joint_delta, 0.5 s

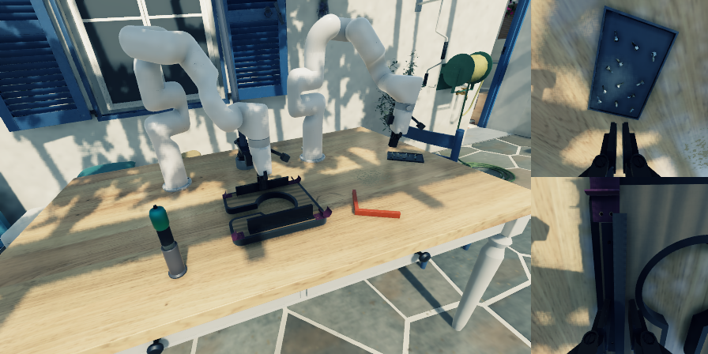R joints 30 7 22 139 -3 35 -34, 310 -1 64, -3 -1 -100, 100 -2 -3, 23. L joints -5 3 -60 142 4 44 -4, 220 665 77, -5 -12 -99, 89 -45 1, 7. Camera 1072 -183 487, -86 22 -46, 29 95 -8

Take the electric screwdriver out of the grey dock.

R491414505473551607469500 L427674560410665592406502
